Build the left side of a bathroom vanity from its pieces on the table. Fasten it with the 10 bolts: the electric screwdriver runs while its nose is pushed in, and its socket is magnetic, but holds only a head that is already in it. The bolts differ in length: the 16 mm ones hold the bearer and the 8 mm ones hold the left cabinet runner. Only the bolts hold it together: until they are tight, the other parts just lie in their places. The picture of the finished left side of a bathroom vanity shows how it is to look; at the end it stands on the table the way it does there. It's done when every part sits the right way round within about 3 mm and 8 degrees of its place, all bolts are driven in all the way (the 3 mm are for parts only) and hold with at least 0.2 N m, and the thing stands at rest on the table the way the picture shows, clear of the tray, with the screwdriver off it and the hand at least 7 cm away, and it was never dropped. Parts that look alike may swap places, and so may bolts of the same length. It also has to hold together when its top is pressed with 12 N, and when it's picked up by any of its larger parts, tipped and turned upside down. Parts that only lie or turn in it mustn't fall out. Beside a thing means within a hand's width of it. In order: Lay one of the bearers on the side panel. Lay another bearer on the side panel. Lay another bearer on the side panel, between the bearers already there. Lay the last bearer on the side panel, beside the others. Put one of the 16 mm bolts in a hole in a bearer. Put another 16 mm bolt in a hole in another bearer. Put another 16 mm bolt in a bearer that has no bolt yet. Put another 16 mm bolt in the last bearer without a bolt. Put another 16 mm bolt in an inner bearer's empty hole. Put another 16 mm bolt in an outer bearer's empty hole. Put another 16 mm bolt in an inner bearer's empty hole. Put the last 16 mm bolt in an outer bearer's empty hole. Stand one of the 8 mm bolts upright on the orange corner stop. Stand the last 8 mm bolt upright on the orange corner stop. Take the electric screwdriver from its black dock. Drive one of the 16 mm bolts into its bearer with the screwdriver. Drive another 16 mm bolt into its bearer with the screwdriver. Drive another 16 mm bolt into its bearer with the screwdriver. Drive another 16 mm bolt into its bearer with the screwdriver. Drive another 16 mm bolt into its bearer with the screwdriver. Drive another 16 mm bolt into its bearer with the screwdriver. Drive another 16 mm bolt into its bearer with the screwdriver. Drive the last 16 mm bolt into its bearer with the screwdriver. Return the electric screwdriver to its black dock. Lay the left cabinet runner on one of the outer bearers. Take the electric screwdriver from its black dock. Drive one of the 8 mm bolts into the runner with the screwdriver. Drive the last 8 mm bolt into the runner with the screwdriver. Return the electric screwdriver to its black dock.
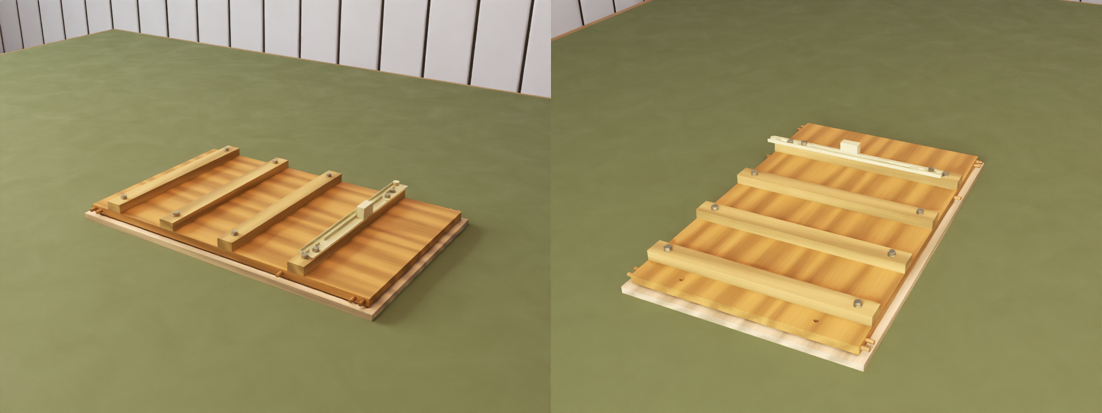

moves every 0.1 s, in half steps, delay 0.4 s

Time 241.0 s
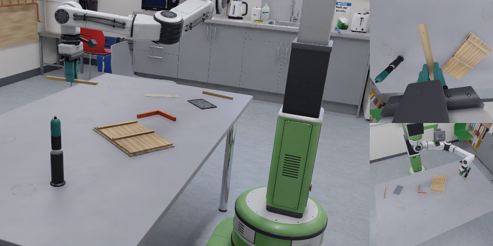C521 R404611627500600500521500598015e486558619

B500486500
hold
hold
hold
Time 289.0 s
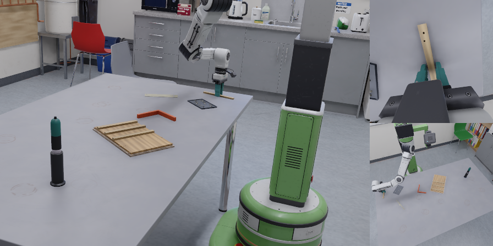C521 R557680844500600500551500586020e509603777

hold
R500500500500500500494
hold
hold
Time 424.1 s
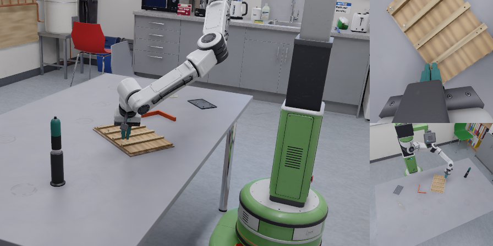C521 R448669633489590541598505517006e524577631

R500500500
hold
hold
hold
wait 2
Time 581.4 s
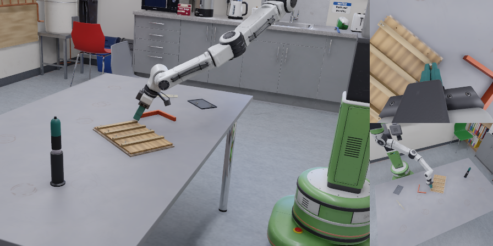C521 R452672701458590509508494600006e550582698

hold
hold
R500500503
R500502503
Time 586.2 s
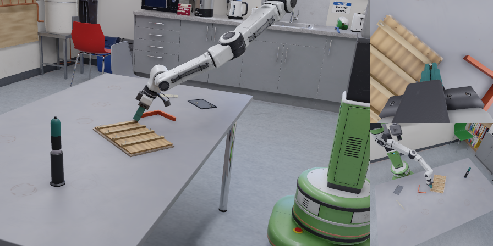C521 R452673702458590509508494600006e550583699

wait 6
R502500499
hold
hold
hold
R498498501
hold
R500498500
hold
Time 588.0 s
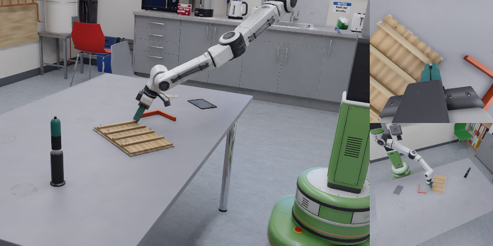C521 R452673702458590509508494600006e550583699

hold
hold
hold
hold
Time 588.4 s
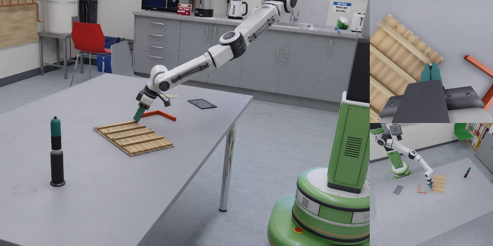C521 R452673701458590509508494600006e550583699

hold
hold
hold
R502500499
hold
R502502499
hold
R500502500
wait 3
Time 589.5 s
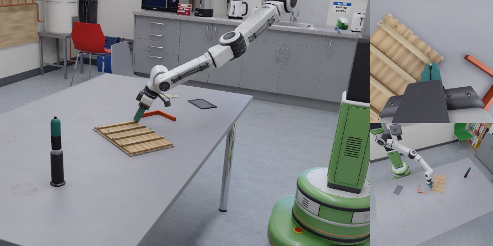C521 R452673701458590509508493599006e550583699

hold
hold
hold
hold
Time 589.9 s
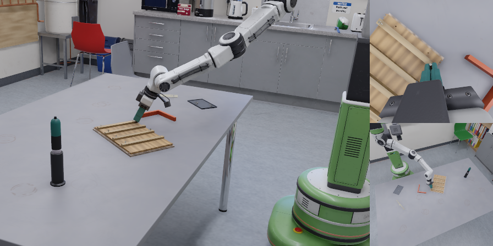C521 R452674701458590509508493600006e550583699

hold
hold
hold
hold
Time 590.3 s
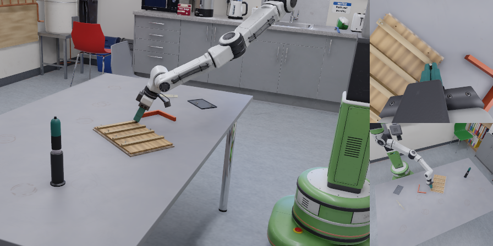C521 R452674701458590509508494600006e550583699

hold
hold
hold
hold
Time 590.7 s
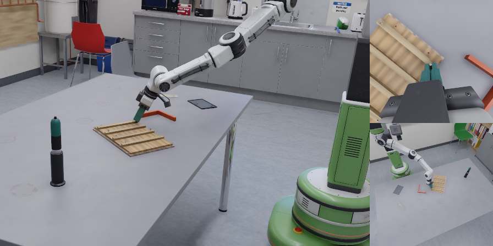C521 R452674701458590509508494600006e550583699

hold
hold
hold
hold
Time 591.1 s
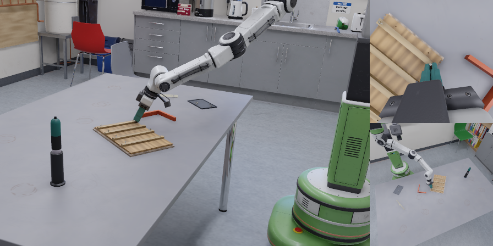C521 R452674701458590509508493600006e550583699

hold
hold
hold
hold
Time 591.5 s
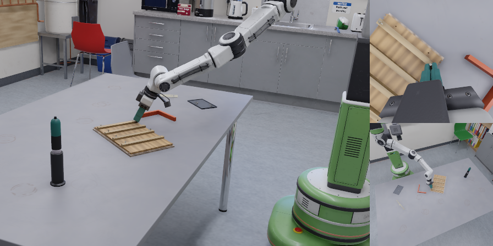C521 R452674701458590509508493600006e550583699

hold
hold
hold
hold
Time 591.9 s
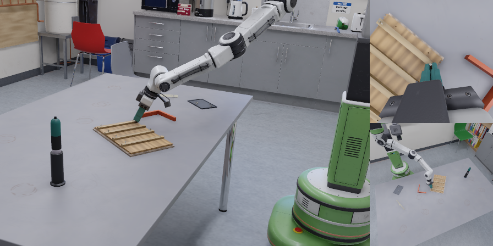C521 R452674701458590509508493600006e550583699

hold
hold
hold
hold
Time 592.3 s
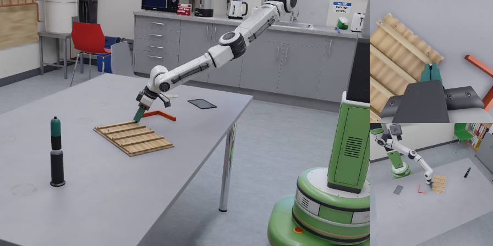C521 R452674701458590509508493600006e550583699

hold
hold
hold
hold
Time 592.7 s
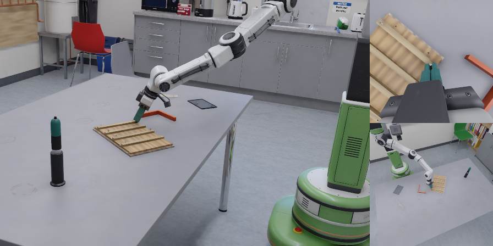C521 R452674701458590509508493600006e550583699

hold
hold
hold
hold
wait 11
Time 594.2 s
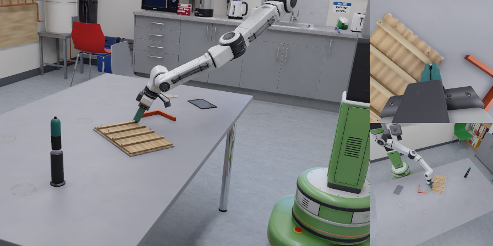C521 R452674701458590509508493600006e550583699

hold
hold
hold
hold
hold
hold
hold
R500498500500500500508
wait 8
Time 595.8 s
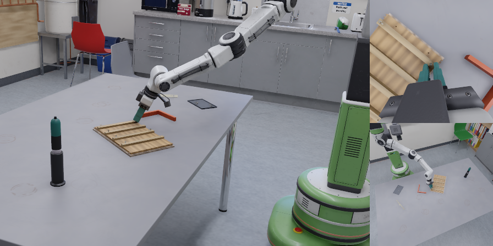C521 R452674701458590509508493600014e550583699

hold
hold
hold
hold
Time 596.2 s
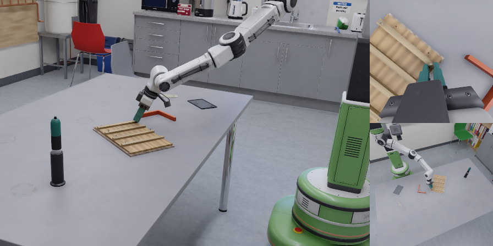C521 R452674701458590509508493600014e550583699

hold
hold
hold
hold
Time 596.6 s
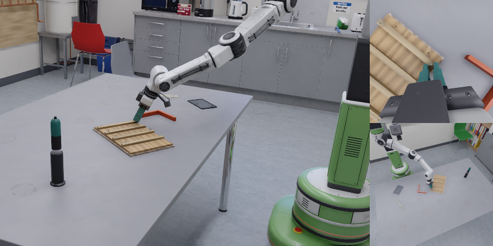C521 R452674701458590509508493600014e550583699

hold
hold
hold
hold
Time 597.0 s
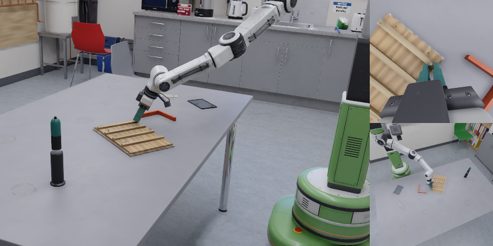C521 R452674701458590509508493600014e550583699

hold
hold
hold
hold
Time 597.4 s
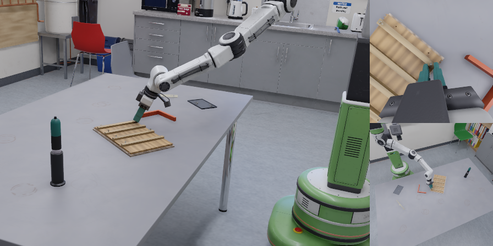C521 R452674701458590509508493600014e550583699

hold
hold
hold
hold
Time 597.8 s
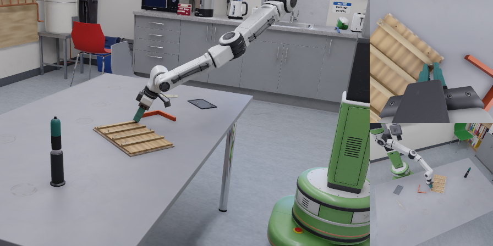C521 R452674701458590509508493600014e550583699

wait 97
R500496500
R501492502
R501480502
R503466503
R508452509494504500500
R517442520489510499500
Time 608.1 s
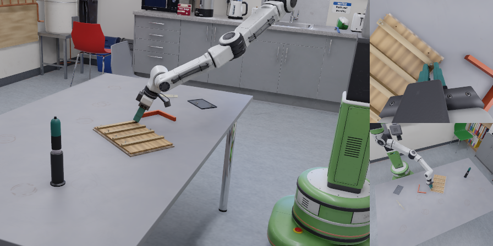C521 R452673701458590509507493600014e550583698

R533448532482516500500
R550466542473524500500e509436458
R559482549467530499500
R562490552465530496500
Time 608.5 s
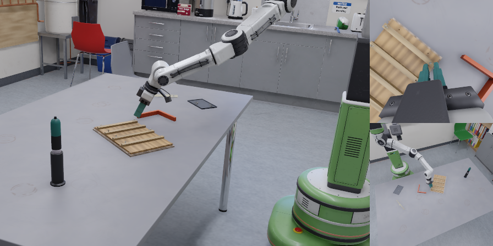C521 R453665703458591507510496599014e553576691

R564494558465530496500
R564494561464532495500
R565492560464532492500e468466515
R564490561464530492500
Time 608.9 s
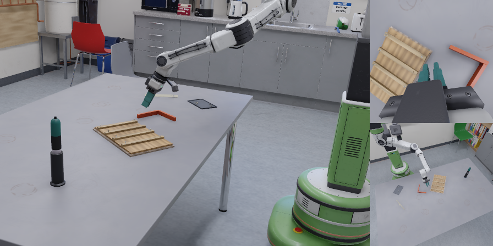C521 R464659712459591496527516595014e553564684

R562488562465530490500
R559490562464530489500e449478545
R561492561463530487500
R562496562464528486500
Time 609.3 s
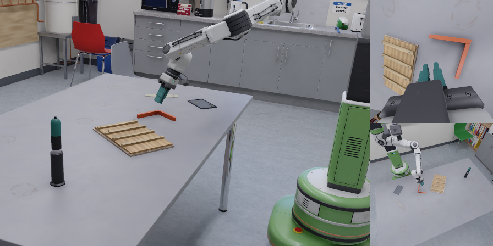C521 R479657726459589480551540576014e548557686

R564498561466528485500
R564502561466528485500e443506581
R564504561464528483500
R564502564464526483500
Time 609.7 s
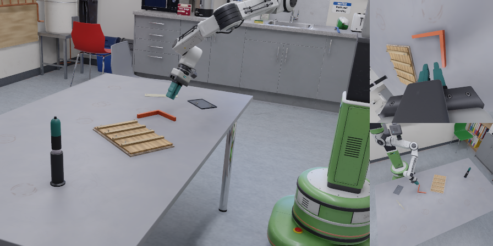C521 R491655737460586467567551554014e537554697

R565502565464526481500
R564504564466524479500
R562504562466524479500
R566506564465524478500e483536615
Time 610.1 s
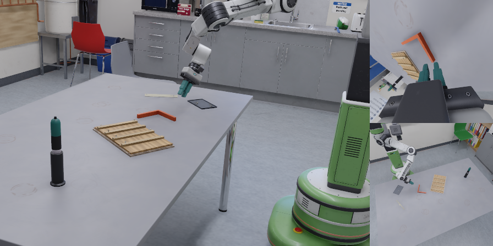C521 R504656750461580454581553525014e526556715

R562508565466522476500
R556510568466522476500
R555512566468522475500
R556512565468520475500e516536610
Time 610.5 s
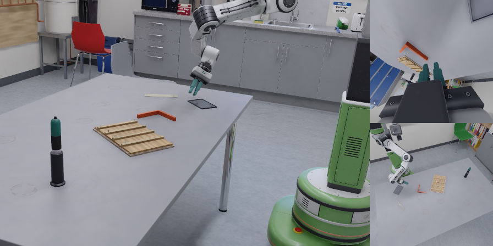C521 R518656763463572442590543496014e521564738

R554520559471518475500e522526616
R549532553473516478500
R538544541480512483500e537540579
R526550527487506488500
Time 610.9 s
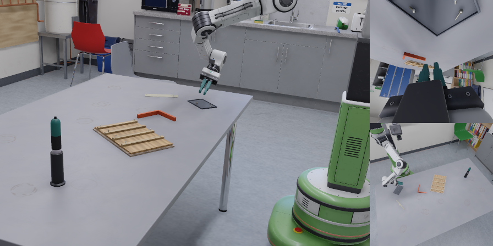C521 R531659778465563431594522473014e523572762

R513546515493502492500
R505538506497502497500
R500526500
R500516500
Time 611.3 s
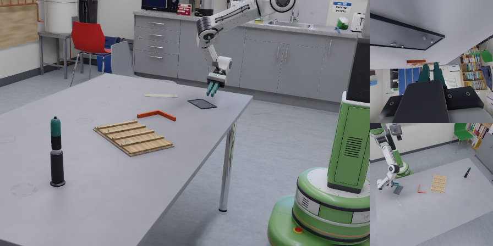C521 R540666788466555424592503461014e530580780

R500508500
R500502500
hold
hold
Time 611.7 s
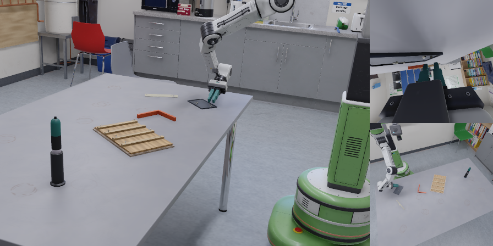C521 R541674789466553423592500460014e534585782

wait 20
R502500499
R503504497
R506506495
R505508496
R500508497
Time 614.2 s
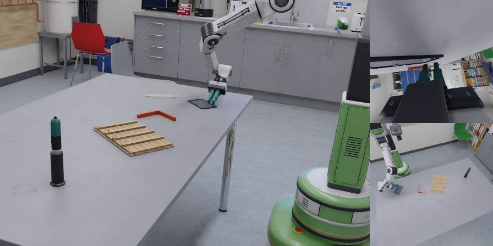C521 R541674789466554423592500460014e534585782

hold
R500504500
R501504502
R501504502
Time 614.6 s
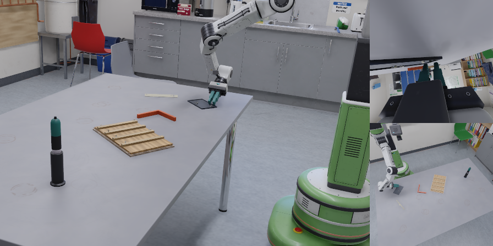C521 R542676788466554423592500460014e534586781

hold
R500498500
hold
hold
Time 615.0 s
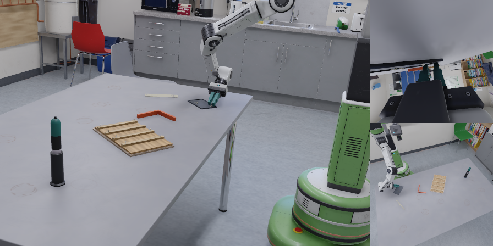C521 R542677788466554423592500460014e535586782

hold
hold
hold
hold
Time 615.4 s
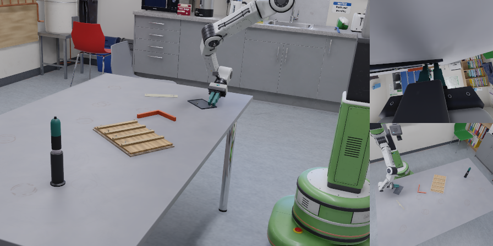C521 R542677788466554423592500460014e535586782

hold
R502500499500500500497
R502500499500500500496
R500500500500500500508
R500500500500500500508
R500500500500500500497
R500498500500500500497
R500498500500500500497
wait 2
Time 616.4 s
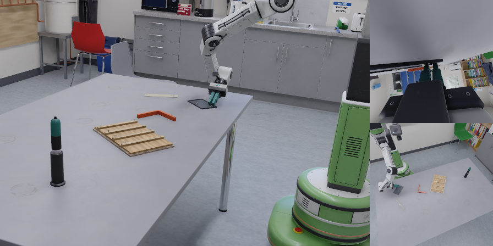C521 R542677788466554423592500460012e535586782

hold
hold
hold
hold
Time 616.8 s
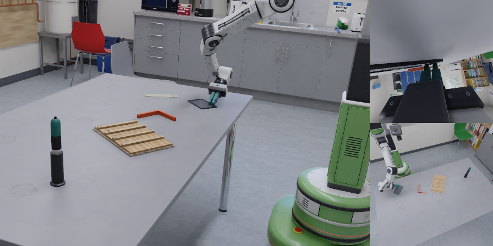C521 R542677788466554423592500460007e535586782

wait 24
R500496500
R500492500
R500482500
R503470500
R502458496501498502500
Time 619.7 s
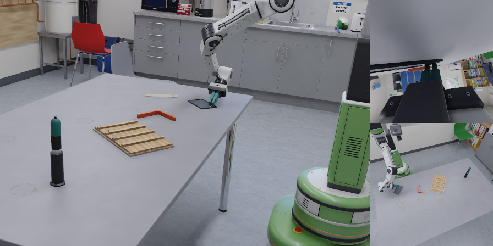C521 R542676788466554423592500460006e535586782

R494446487504498505500
R482444473511494509500
R466454455519488518500
R455468439527482525500e461452415
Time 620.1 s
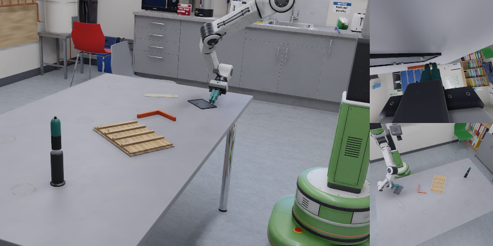C521 R542671788466554423592501460006e532583780

R448480431529480528500
R447486430529480525500
R451488431529478525500
R452488433531478526500
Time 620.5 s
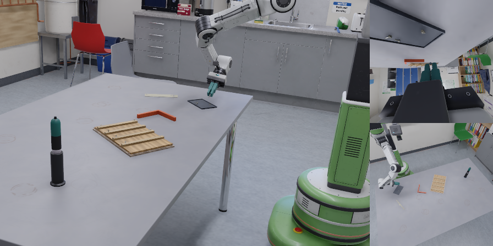C521 R535661779465560428593517469006e524573766

R452490433531478523500e502456395
R452492433532476522500
R452494436532476522500
R451494437532476522500
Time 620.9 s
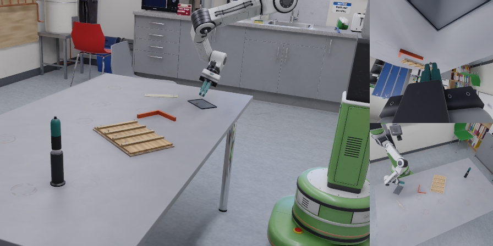C521 R525658764463568437591539490006e520565744

R445492434533474519500e533460397
R444492429533472519500
R444494429533472519500
R448496434533474516500
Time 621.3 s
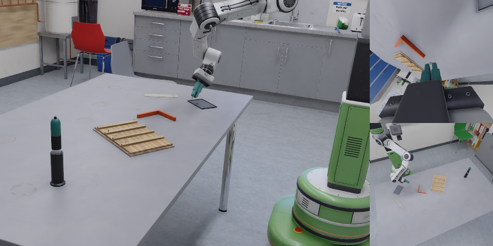C521 R514657750462576448583553517006e524556721

R449498436533472516500e576504402
R452500436534472515500
R451500434535472512500
R449500436535472512500
